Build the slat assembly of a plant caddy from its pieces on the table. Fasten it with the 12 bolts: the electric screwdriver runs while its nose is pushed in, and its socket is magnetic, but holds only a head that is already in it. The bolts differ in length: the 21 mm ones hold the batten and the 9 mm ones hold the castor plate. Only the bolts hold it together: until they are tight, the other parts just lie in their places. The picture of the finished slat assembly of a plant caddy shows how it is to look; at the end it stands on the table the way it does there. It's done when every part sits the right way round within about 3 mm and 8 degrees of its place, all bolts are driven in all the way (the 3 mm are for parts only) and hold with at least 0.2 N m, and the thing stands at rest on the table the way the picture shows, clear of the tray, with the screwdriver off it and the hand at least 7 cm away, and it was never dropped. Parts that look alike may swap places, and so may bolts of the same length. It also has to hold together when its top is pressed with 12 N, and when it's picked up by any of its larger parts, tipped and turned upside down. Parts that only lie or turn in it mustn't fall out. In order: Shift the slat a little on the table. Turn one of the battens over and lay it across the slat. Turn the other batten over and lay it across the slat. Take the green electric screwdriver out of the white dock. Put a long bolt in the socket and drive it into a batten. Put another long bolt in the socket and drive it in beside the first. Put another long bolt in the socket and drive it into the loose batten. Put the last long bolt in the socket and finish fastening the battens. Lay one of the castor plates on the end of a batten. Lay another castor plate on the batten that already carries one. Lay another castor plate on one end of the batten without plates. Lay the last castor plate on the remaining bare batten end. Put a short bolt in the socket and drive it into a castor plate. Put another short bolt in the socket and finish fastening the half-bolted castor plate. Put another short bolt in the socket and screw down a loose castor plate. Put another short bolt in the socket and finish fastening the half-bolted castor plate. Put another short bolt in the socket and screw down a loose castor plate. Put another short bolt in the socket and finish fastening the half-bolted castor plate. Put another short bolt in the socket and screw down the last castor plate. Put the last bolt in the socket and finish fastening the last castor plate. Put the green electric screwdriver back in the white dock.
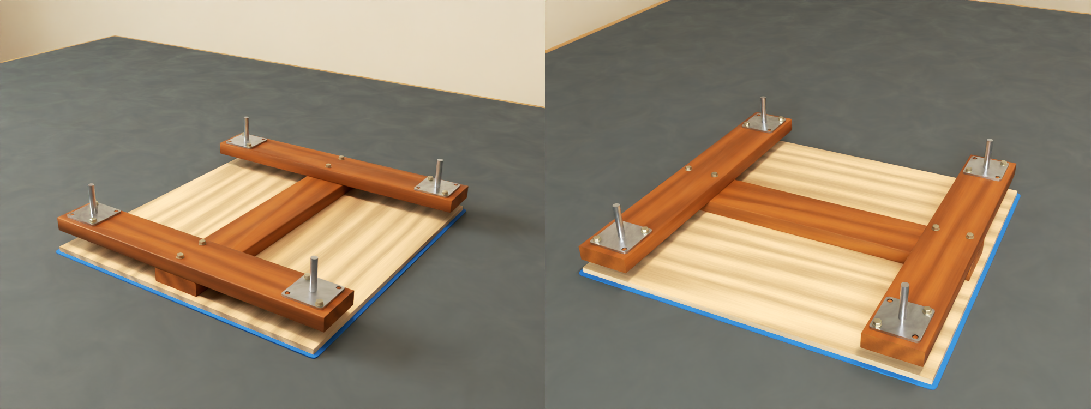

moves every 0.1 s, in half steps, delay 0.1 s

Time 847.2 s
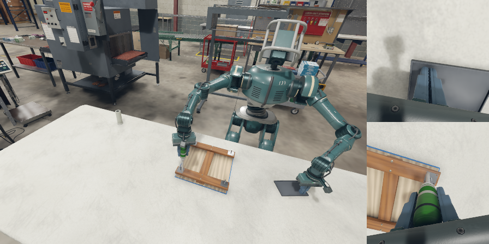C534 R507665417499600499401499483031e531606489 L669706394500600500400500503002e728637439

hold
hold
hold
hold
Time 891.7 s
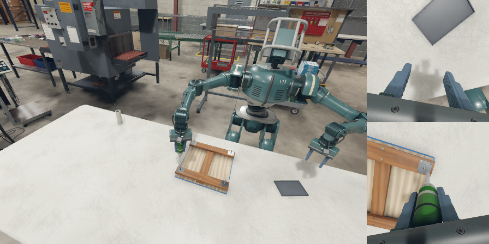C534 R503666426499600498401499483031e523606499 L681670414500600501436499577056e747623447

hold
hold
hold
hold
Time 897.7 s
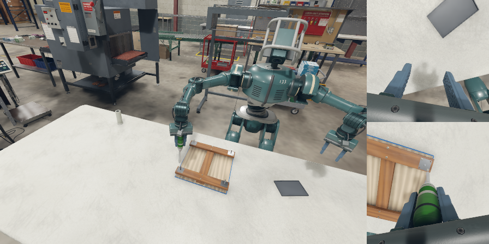C534 R503655427499600499401499483031e522602501 L692652410500600501436499577056e753615450

R479480562e466488563
R473478576
R471476584
R468474588
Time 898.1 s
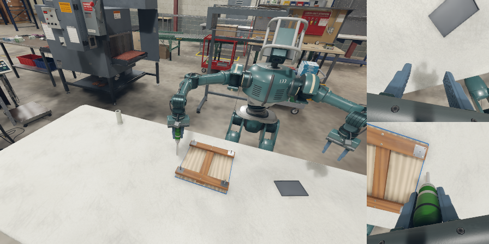C534 R498651442499600498401498483031e514600518 L692652410500600501436499577056e753615450

R468472588
R468474588
R468476590
R466476589
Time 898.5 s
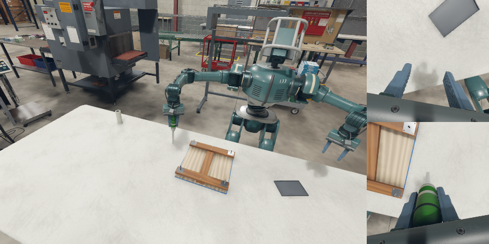C534 R491645461499600498401499483031e511600536 L692652410500600501436499577056e753615450

R466474587
R469474586
R469474586
R468474588
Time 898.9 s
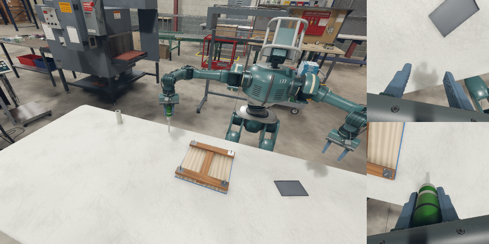C534 R483640481499600498401499483031e511600551 L692652410500600501436499577056e753615450

R468474588
R468474588
R471474586
R473476582e513512541
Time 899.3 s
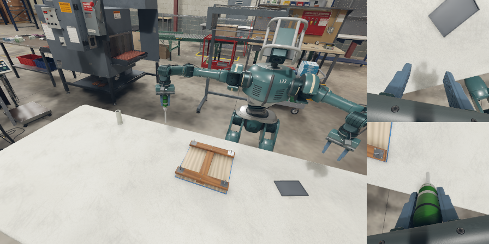C534 R476634503499600498401499483031e514601564 L692652410500600501436499577056e753615450

R476480566
R484486547
R492492521
R497496506
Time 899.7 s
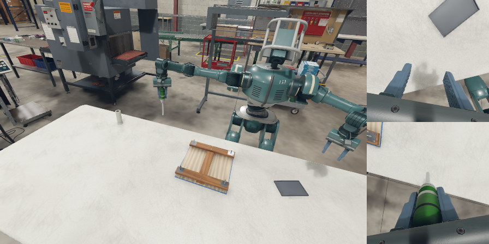C534 R472631514499600498401499483031e516602569 L692652410500600501436499577056e753616450

hold
hold
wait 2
B500498500
B500495500
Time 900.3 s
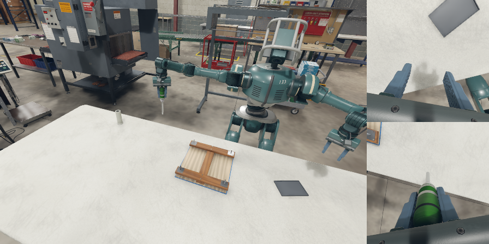C534 R472631514499600499401499483031e516602569 L692652410500600501436499577056e753616450

B500491500
B500488500
B500485500
B500481500
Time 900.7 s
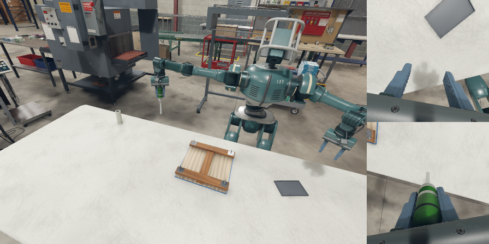C534 R467631516499600499401499483031e511602570 L687652412500600501436499577056e748616452

B500478500
B500476500
B500474500
B500471500
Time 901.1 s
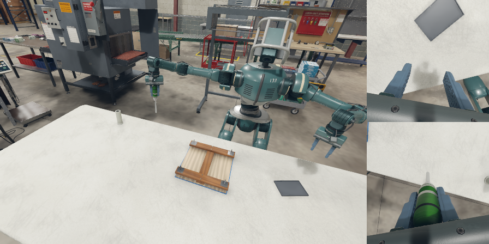C534 R457631519499600499401499483031e501602574 L677652416500600501436499577056e738616456

B500469500
B500467500
B499465499
B499464499
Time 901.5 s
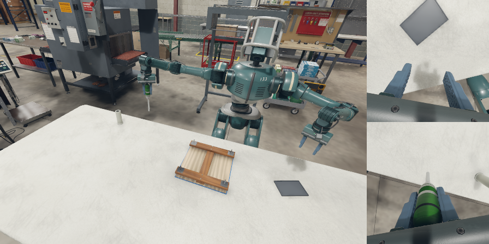C534 R443631524499600499401499483031e487602579 L664652421500600501436499577056e724616461

B500463500
B500462500
B500462500
B500462500
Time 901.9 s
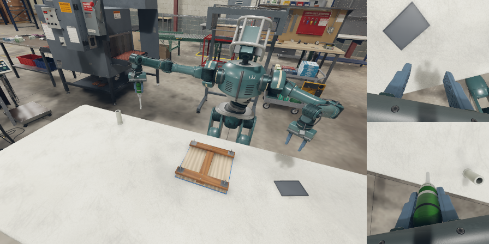C534 R427631531499600499401499483031e471602585 L648652427500600501436499577056e708616467

B500462500
B500463500
B500464500
B500465500
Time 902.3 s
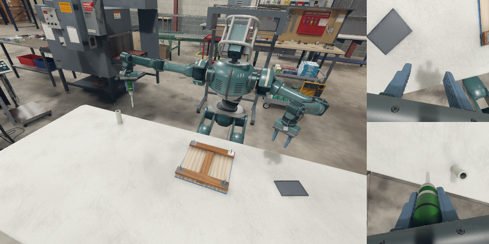C534 R412631536499600499401499483031e456602591 L632652432500600501436500577056e693616472

B500466500
B500468500
B500470500
B500472500
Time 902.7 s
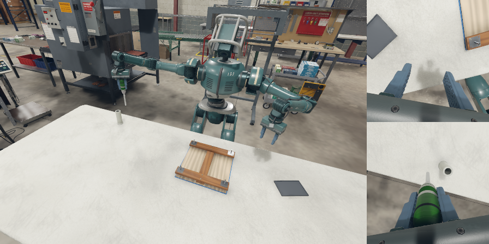C534 R398631541499600499401499483031e442602596 L618652437500600501436500577056e679616477

B500475500
B500478499
B500481499
B499483500
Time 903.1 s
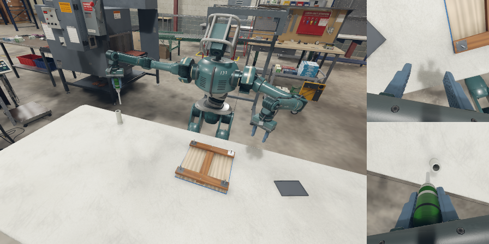C534 R388631545499600499401499484031e433602600 L609652441500600501436500577056e669616481

B499486500
B500490500
B501494500
B500497500
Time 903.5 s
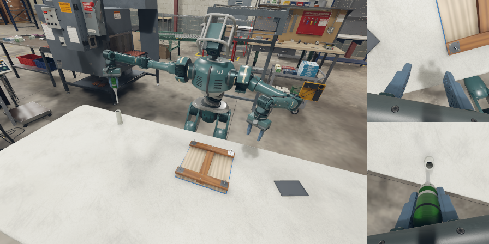C534 R384631547499600499401499484031e428602602 L604652443500600501436500577056e665616482

hold
hold
hold
hold
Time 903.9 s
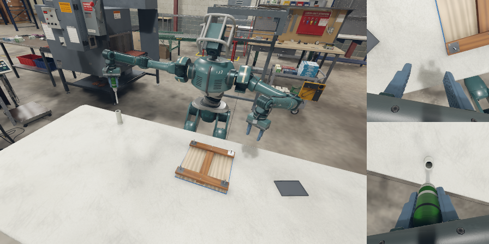C534 R384631547499600499401499484031e428602602 L604652443500600501436499577056e665616483

hold
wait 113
R500500500
R500508498
R498520496
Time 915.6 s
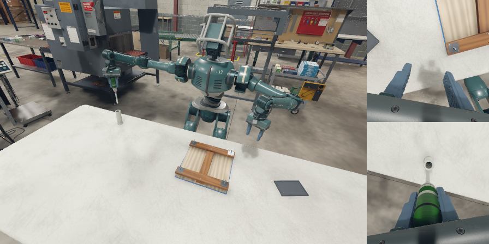C534 R384632547499600499401499484031e428602602 L604652443500600501436499577056e665616483

R497526494
R497526494
R499526494
R499526494
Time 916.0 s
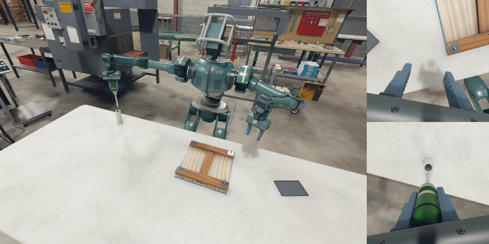C534 R383639545499600499401499484031e428603602 L604652443500600501436499577056e665616483

R499526492
R499526492
R499526494
R499526494
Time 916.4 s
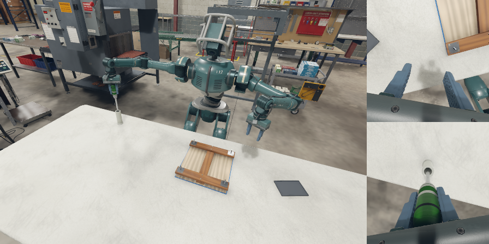C534 R383644544499600499401499484031e428603602 L604652443500600501436499577056e665616483

R500536496
R500544498
R500548500
R500550500
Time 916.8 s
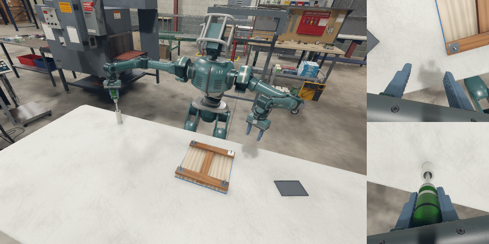C534 R382655543499600499401499484031e428603603 L604652443500600501436499577056e665616483

R500552502
R500550502
R500548500
R502542500
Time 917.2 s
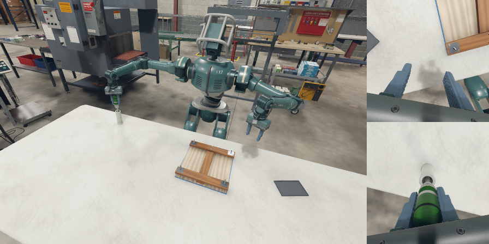C534 R382666543499600499401499484031e428603603 L604652443500600501436499577056e665616483

R502530500
R500520500
R500516500
R500514500
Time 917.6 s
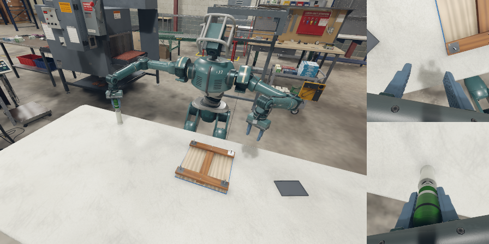C534 R383672543499600499401499484031e428603602 L604652443500600501436499577056e665616483

R500508500
hold
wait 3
R500500500500500500525
hold
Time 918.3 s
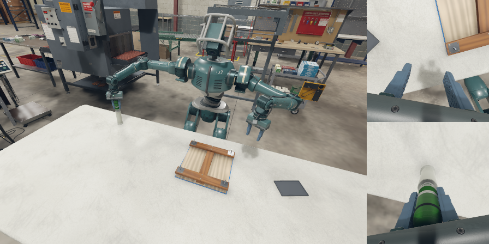C534 R383673544499600499401499484031e428603602 L604652443500600501436499577056e665616483

hold
hold
hold
hold
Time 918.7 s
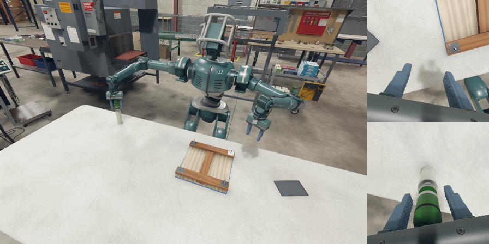C534 R383673544499600499401499484056e428603602 L604652443500600501436499577056e665616483

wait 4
R500498500
R500484500
R498468500
R498456500
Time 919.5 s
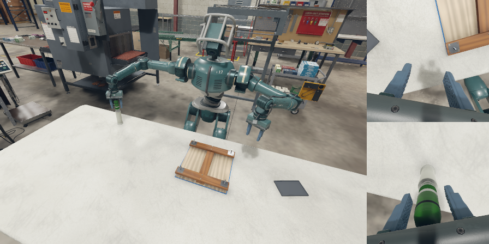C534 R382669544499600499401499484056e428603602 L604652443500600501436499577056e665616483

R500448500
R500444500
R500442498
R500436498
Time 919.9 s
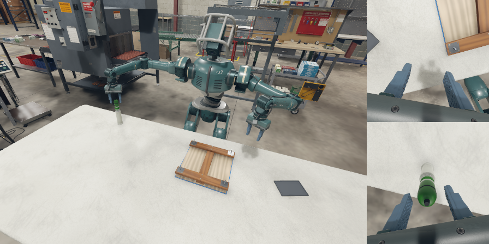C534 R382657544499600499401499484056e429603603 L604652443500600501436499577056e665616483

R500432498
R500440500
R500456500
R500476500
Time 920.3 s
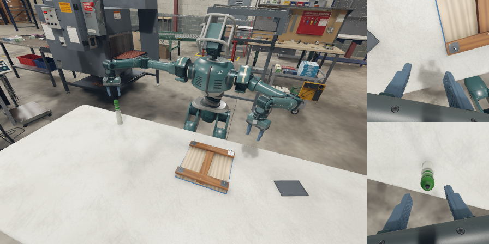C534 R382644543499600499401499484056e428602602 L604652443500600501436499577056e665616483

hold
hold
hold
hold
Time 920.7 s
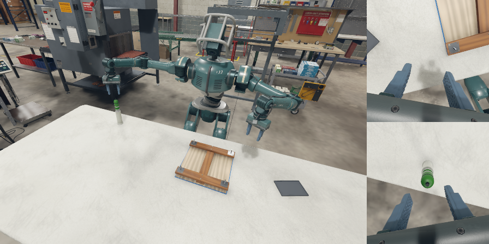C534 R382643543499600499401499484056e428602602 L604652443500600501436499577056e665616483

hold
hold
hold
hold
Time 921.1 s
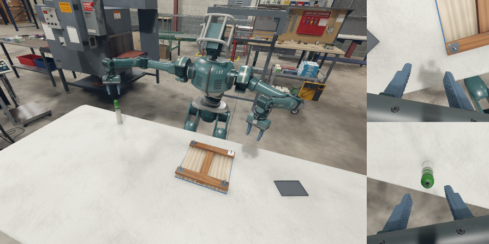C534 R382643543499600499401499484056e428602602 L604652443500600501436499577056e665616483

hold
hold
hold
hold
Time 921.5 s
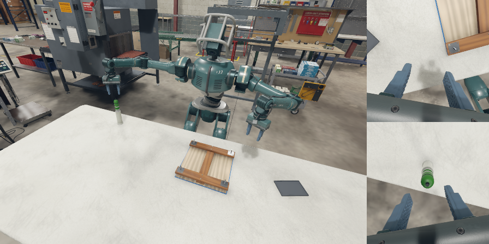C534 R382643543499600499401499484056e428602602 L604652443500600501436499577056e665616483

done
